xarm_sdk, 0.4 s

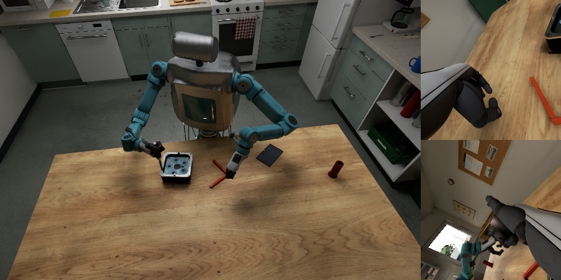R 510 -18 1070, -52 80 29, 82 57 -10, 0, tips 67 95 79, 21 31 69, 5 32 60. L 481 290 901, 0 0 -100, -97 25 0, 5, tips 17 -33 106, 18 -62 108, 7 -43 74. Base. Camera 1140 418 1902, -63 -23 -75, -31 95 -3
right.set_servo_cartesian([510.5, -17.8, 1070.0, -18.2, -72.2, -37.9])
right.set_gripper_position(0)
right.move_thumb(66.9, 95.1, 78.7)
right.move_index(21.1, 30.8, 69.4)
right.move_middle(4.7, 31.6, 59.9)
left.set_servo_cartesian([481.3, 289.7, 900.5, -179.9, -0.2, -104.7])
left.set_gripper_position(43)
left.move_thumb(17.3, -32.7, 106.0)
left.move_index(18.2, -61.8, 108.1)
left.move_middle(6.6, -43.3, 74.2)
base.move(0.0, 0.0, 0.0)

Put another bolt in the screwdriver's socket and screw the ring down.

right.set_servo_cartesian([514.5, -26.1, 1045.1, -18.1, -72.4, -37.0])
right.move_thumb(63.8, 95.9, 79.5)
right.move_index(21.7, 32.2, 64.4)
right.move_middle(5.6, 34.7, 57.3)
left.set_servo_cartesian([481.1, 289.8, 900.6, -180.0, -0.3, -104.8])
left.move_thumb(17.6, -32.1, 106.2)
left.move_index(18.4, -61.1, 107.9)
left.move_middle(6.6, -43.3, 74.4)
base.move(-0.1, 0.2, 0.0)
